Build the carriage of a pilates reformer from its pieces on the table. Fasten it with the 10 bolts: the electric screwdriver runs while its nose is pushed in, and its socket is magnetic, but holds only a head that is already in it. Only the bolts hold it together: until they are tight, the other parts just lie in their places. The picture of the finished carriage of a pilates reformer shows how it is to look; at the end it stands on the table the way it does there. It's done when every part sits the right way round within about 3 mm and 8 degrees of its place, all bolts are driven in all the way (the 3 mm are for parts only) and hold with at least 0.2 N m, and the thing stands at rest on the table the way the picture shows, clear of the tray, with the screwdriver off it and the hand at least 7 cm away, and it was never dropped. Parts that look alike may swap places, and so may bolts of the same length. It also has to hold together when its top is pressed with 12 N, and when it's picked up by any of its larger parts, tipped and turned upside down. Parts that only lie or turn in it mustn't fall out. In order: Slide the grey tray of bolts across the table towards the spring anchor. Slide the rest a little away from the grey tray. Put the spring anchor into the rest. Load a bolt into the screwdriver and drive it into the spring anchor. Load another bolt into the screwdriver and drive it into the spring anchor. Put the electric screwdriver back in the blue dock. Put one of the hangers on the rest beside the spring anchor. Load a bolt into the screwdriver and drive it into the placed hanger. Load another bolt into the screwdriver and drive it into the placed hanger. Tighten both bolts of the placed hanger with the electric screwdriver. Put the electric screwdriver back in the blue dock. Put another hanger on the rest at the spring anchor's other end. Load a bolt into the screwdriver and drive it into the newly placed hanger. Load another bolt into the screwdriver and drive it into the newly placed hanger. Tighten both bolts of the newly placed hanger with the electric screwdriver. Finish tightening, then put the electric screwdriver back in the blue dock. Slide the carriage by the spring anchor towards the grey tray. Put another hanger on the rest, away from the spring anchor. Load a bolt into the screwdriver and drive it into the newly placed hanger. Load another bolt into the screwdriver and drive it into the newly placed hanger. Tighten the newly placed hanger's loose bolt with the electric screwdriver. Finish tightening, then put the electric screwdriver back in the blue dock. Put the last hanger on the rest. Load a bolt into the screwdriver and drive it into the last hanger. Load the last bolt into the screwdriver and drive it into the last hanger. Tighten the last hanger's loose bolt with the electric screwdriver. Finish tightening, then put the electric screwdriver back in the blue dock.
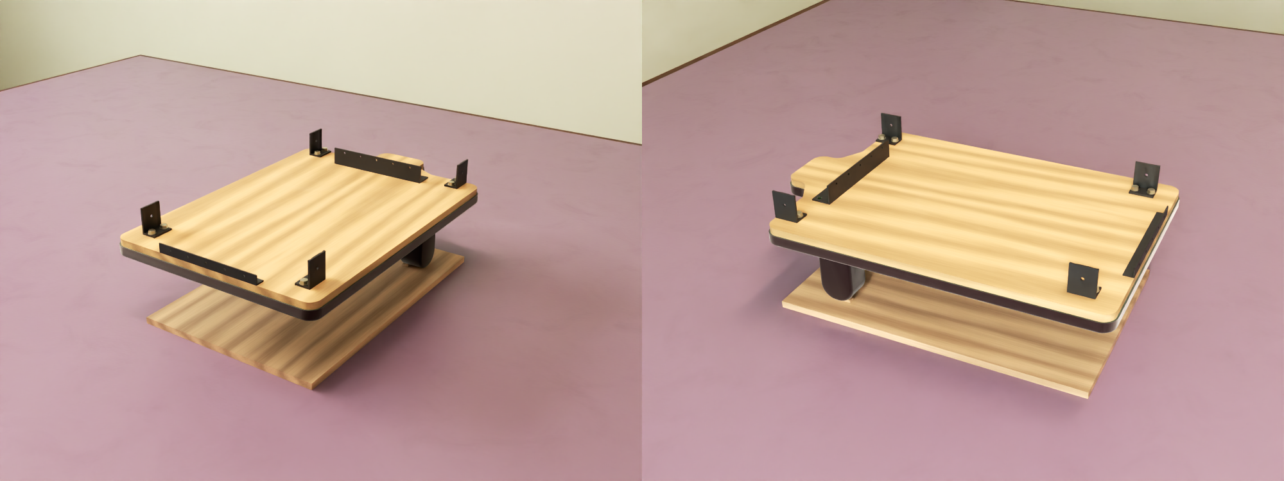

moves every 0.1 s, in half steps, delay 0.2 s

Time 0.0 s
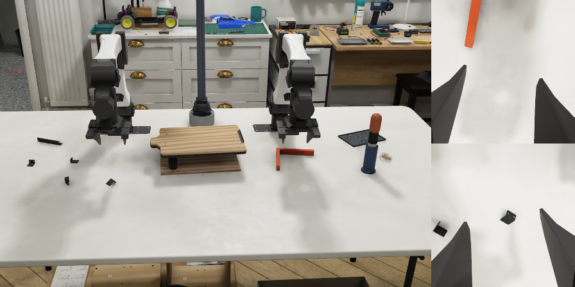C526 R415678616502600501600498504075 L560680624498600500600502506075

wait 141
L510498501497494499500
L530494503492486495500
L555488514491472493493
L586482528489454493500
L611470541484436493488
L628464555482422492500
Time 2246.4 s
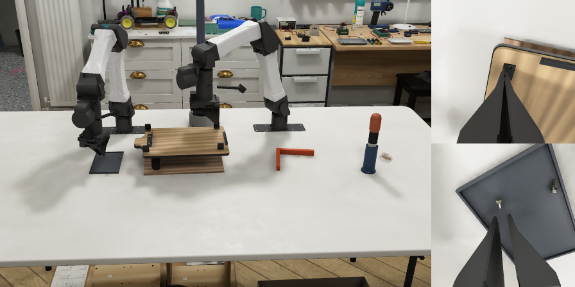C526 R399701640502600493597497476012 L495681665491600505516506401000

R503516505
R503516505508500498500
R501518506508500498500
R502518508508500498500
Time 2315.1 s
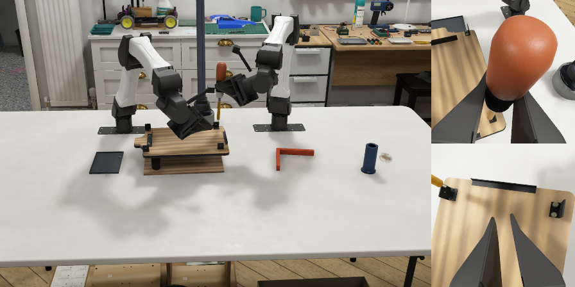C526 R493669635559573534542508410017 L497642665411540521529515594029

hold
hold
hold
hold
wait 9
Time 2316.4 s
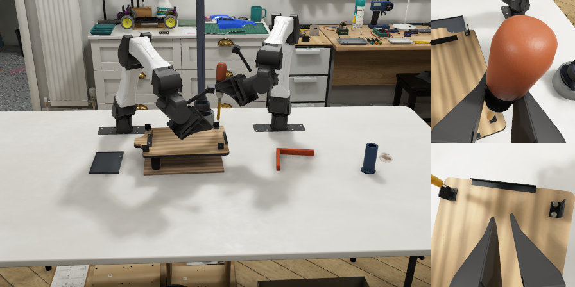C526 R493669635559573534542508410017 L497642665411540521529515595029

hold
hold
hold
hold
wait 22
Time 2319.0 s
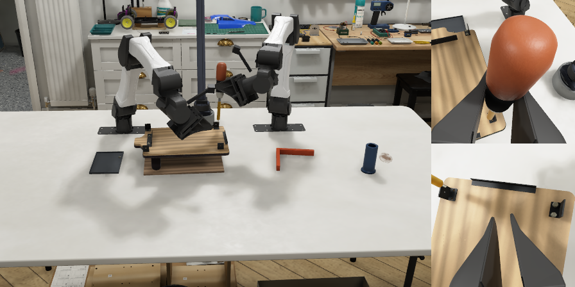C526 R493669635559573534542508410017 L497642665411540521529515595029

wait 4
R502516503505498504500 L499488498499502510500
R500516516504490500500 L498484497501500509500
R497516527501478490500 L498482497501500506500
R494516536492464482500 L497482495503498505500
R492516545484452472500 L497484495505498504500
R488516551474440464500 L497484495508498505500
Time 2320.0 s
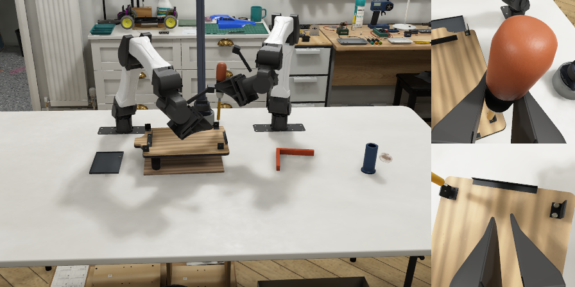C526 R493669635559573535545506411017 L497642665411540521529515595029

R484516556468432458500 L496488493509498504500
R481516558464428454500 L496494489511498503500
R478518557461426451500 L495502484513498502500
R477520555459426447500 L493508481514498501500
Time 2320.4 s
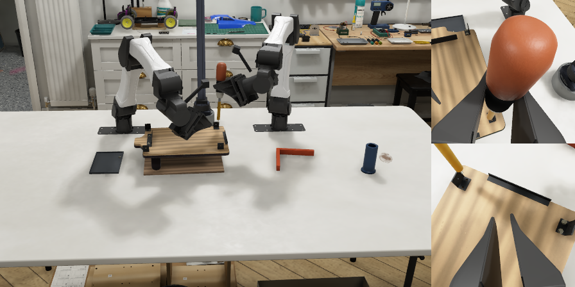C526 R491669641561569539567482428017 L496642665411540521529513595029

R477522551458426446500 L493510481516498500500
R476526547457426444500 L493508481514498501500
R477528544457428444500 L493504483513498502500
R478530541456430442500 L495500487
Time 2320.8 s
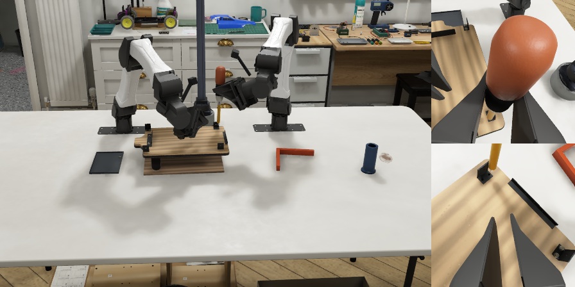C526 R488670645563564544578453458017 L496646663412540523528507596029

R480530537455432440500 L494494490508498505500
R480532533454434439500
R482534529455436440500
R485534523456440442500
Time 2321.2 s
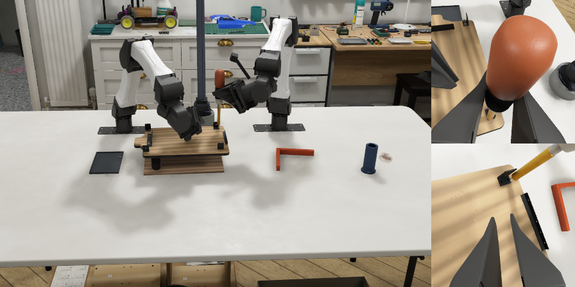C526 R485672649564560548570429495017 L496647662412541524528504596029

R489532521463448450500
R492528518473458458500
R496524516482468469500
hold
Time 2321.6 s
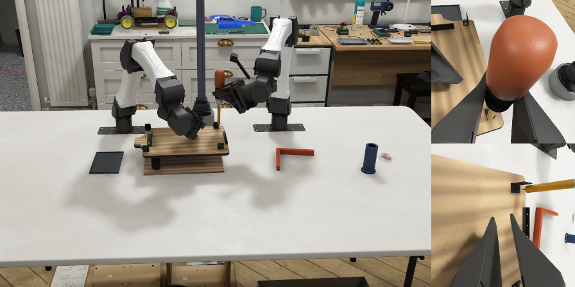C526 R483675650566555551549417527017 L496647662412541524528503596029

hold
hold
hold
hold
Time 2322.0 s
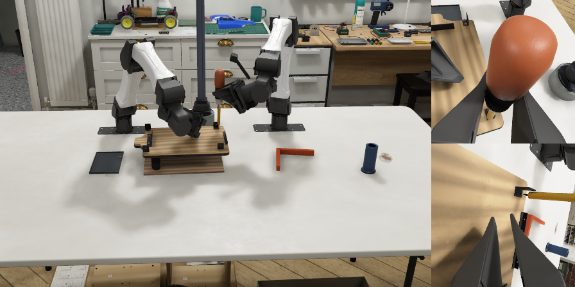C526 R482676650566554552540416536017 L496647662412541524528503596029

hold
hold
hold
hold
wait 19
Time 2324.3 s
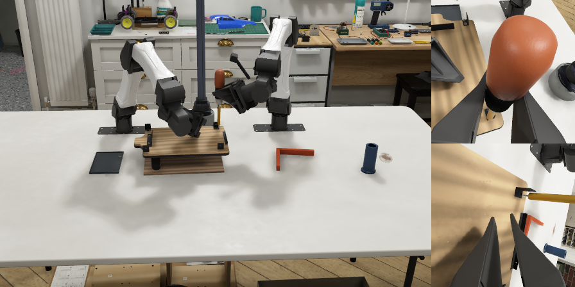C526 R482676650566554552539416537017 L496647662412541524528503596029

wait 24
L494482494503500510500
L495476496505500513500
L494474494
L494472494508500514500
hold
hold
hold
L494470494508500514500
hold
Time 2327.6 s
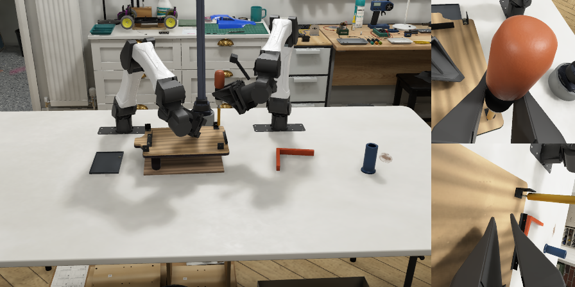C526 R482676650566554552539416537017 L495648662412540525528502596029

L494472494
hold
hold
hold
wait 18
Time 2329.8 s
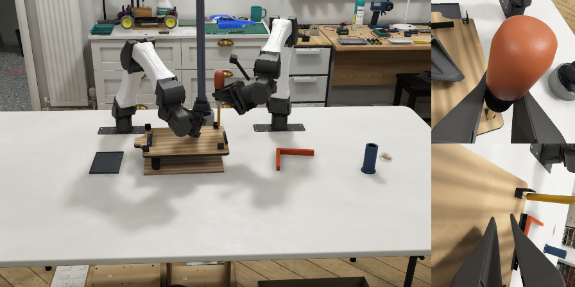C526 R482676650566554552539416537017 L495648662412540525528501596029

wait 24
L495470496
hold
hold
L494468494508498514500
hold
L494470494
L494472494508500514500
hold
hold
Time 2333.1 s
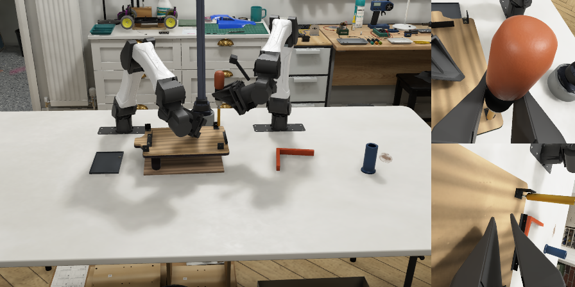C526 R482676650566554553539416537017 L495648662412540525527500596029

L495472496506500515500
hold
hold
hold
hold
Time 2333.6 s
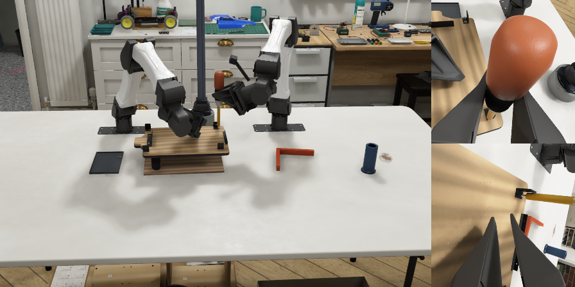C526 R482676650566554553539416537017 L495648662412540525527499596029

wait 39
L495476496503500512500
L495478496502500511500
L495480496
L496482493503500510500
L496484493
L495486491506500510500
hold
hold
hold
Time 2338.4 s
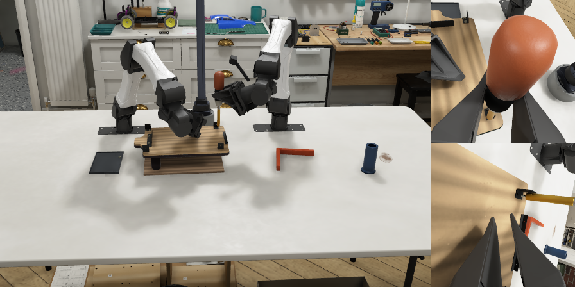C526 R482676650566554553539416537017 L495649661412540526527499596029

L495478496502500511500
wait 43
R501504509509500499500
R500486496501506502500 L498474497
R499466482495514508500 L499470498
R499452479503526517500
R505440481511538526500 L497470499
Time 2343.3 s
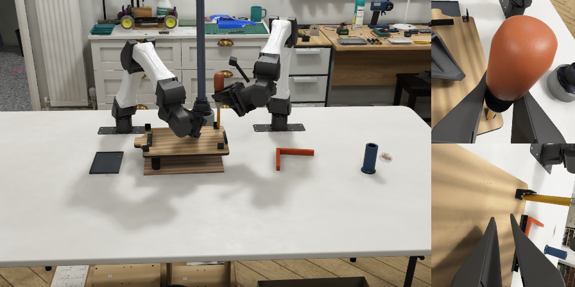C526 R482676650566554553539416537017 L495649661412540526527498596029

R508426479519550535500
R512420477526562540500
R516424472534568545500 L496476498502500511500
R518432468539574547500 L497480495503500510500
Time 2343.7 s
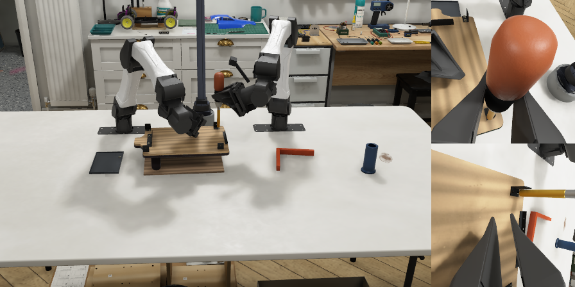C526 R483671650566557549553419523017 L495649661412540526527498596029

R522442466544576546500 L496482493
R522456463546576547500 L494484494
R525480455550578549500 L494484494506500510500
R527504447557578552500 L494486494
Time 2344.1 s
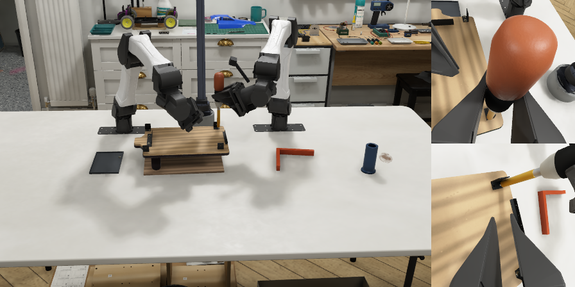C526 R485664648567561542570429493017 L495649661412540526527498596029

R525514441557578552500 L494486494505500509500
R525518436556578551500 L496488493504500507500
R525526432555578549500 L496490493
R524536430555578549500
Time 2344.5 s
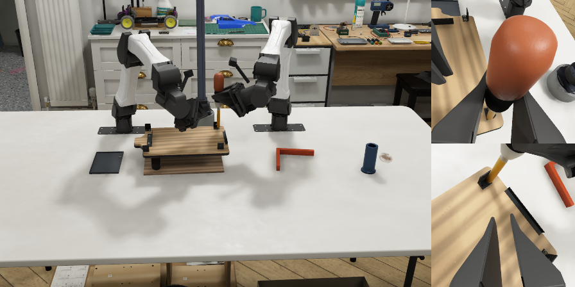C526 R488663645565566538575452454017 L495650661412540526527497596029

R520544432554574547500 L495482496502500508500
R517546434549568543500 L496474498502500511500
R511542440539558538500 L496472500
R509536448529546529500 L497472499500500512500
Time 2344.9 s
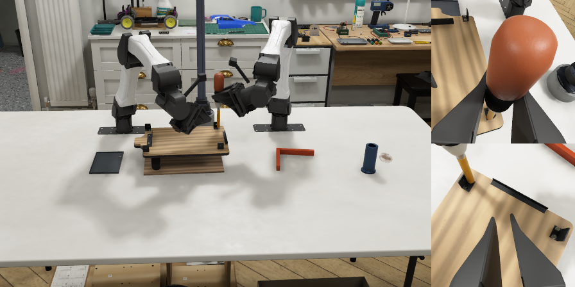C526 R491666638562570535560487421017 L495650661412540526527497596029

R505526457517534520500
hold
hold
hold
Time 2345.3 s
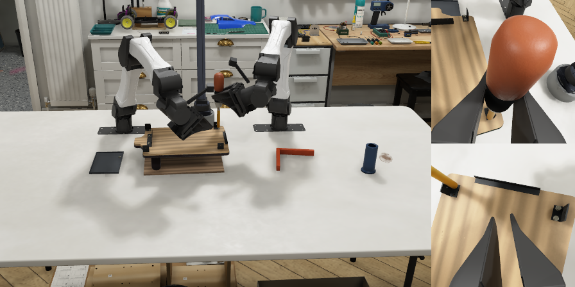C526 R493669634559573534545506411017 L495650661412540526527497596029

hold
hold
hold
hold
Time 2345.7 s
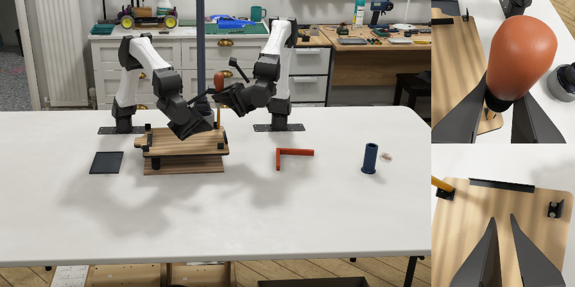C526 R493669634560573533542507409017 L495650661412540526527497596029

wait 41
L496476500
L496486498501500506500
L497502495503500501500
L500518493504500495500
L503534493505500488500
L503548493505500481500
L506562494506500475500
L506568494505500474500
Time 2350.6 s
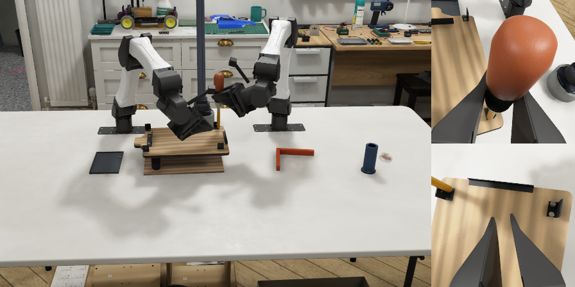C526 R493669633560573533541507409017 L495650661412540526527497596029

L509570495506500471500
L509570495
L509570495
L509570495507500473500
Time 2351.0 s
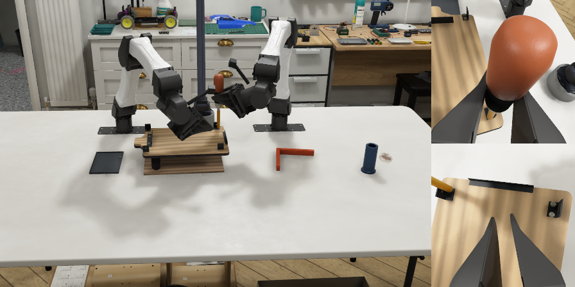C526 R493669633560573533541507409017 L495651660413541526527496596029

hold
hold
L508570498
hold
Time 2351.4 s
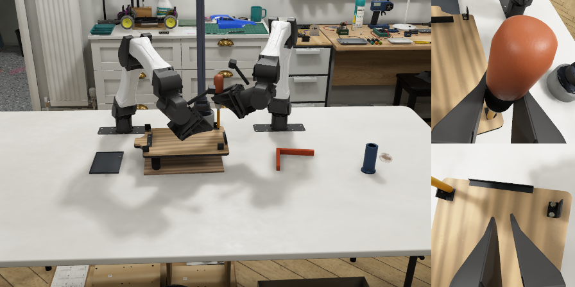C526 R493669633560573533541507409017 L495652660413541527527495596029

L508570498507500473500
hold
L508572498
hold
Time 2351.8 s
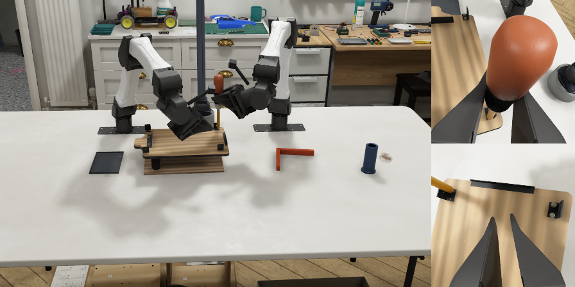C526 R493669633560573533541507409017 L495652660413541527527495596029

hold
hold
hold
hold
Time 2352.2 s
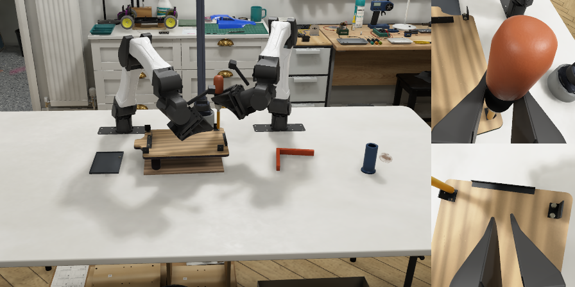C526 R493669633560573533541507409017 L495652660413541527527495596029

L511570498
hold
L509566499
L507540503503502482500
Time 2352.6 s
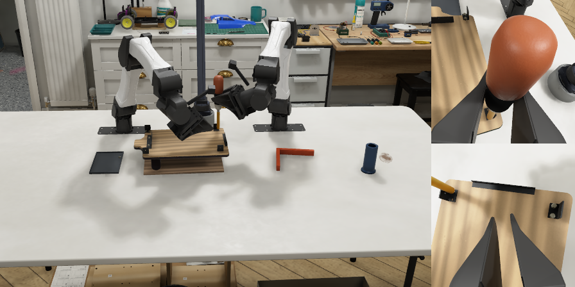C526 R493669633560573533541507409017 L495652660413541526527495596029

L503508505500500493500
L502480508497500502500
L502458511494502510500
L503454512493502511500
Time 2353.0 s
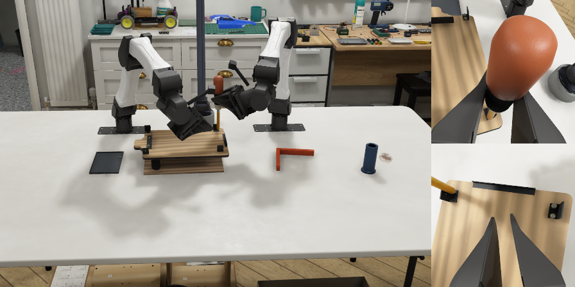C526 R493669633560573533541507409017 L495652660412540527527495596029

L502454511492502514500
L501456509
hold
hold
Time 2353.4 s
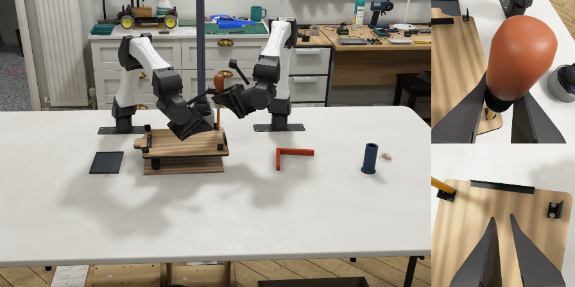C526 R493669633560573533541507409017 L495650660412539527527496596029

L500458507
hold
hold
hold
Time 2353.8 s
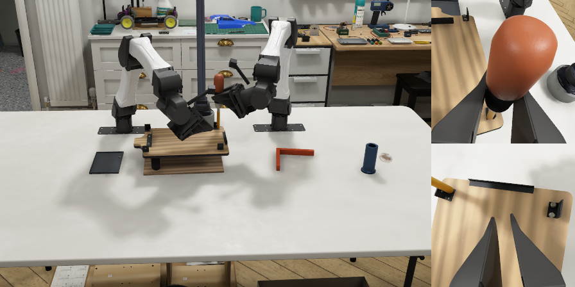C526 R493669633560573533541507409017 L495650660412539527527496596029

hold
hold
hold
hold
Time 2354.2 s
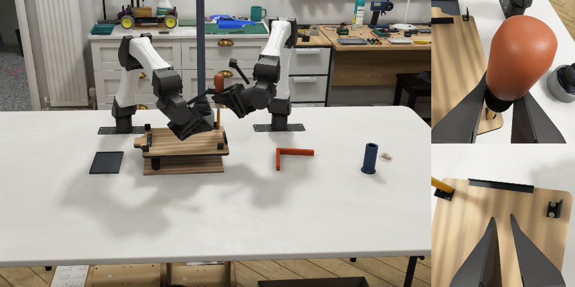C526 R493669633560573533541507409017 L495650660412539527527496596029

hold
hold
hold
hold
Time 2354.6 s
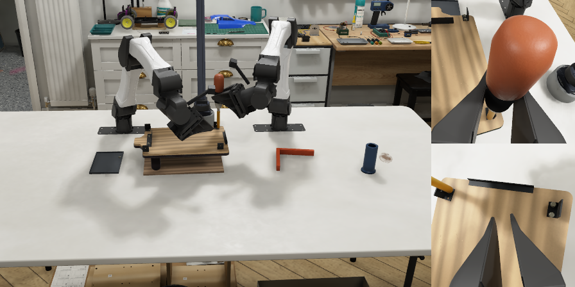C526 R493669633560573533541507409017 L495650660412539527527496596029

hold
hold
hold
hold
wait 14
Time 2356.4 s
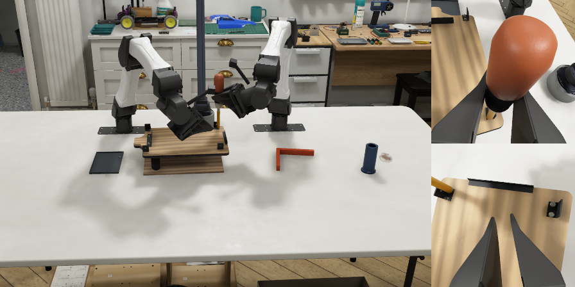C526 R493669633560573533541507409017 L495650660412539527527496596029

hold
hold
hold
hold
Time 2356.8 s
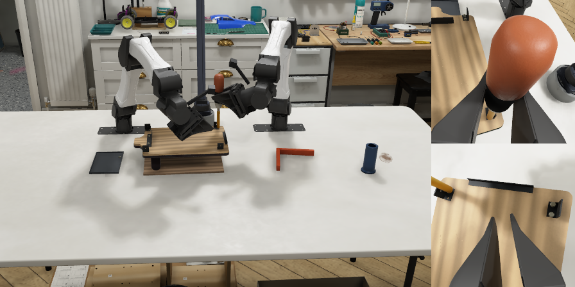C526 R493669633560573533541507409017 L495650660412539527527496596029

hold
hold
hold
hold
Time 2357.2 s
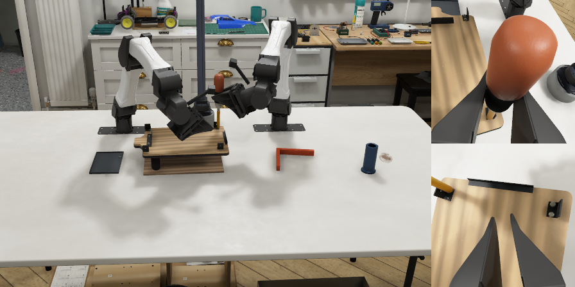C526 R493669633560573533541507409017 L495650660412539527527496596029

hold
hold
hold
hold
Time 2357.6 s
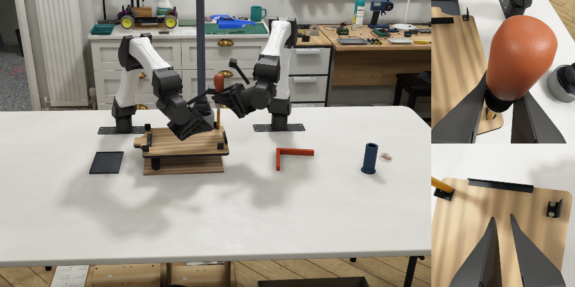C526 R493669633560573533541507409017 L495650660412539527527496596029

hold
hold
hold
hold
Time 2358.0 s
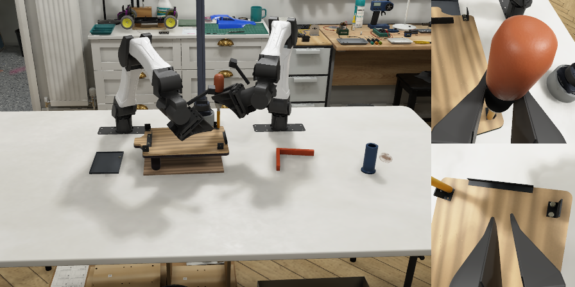C526 R493669633560573533541507409017 L495650660412539527527496596029

hold
hold
hold
hold
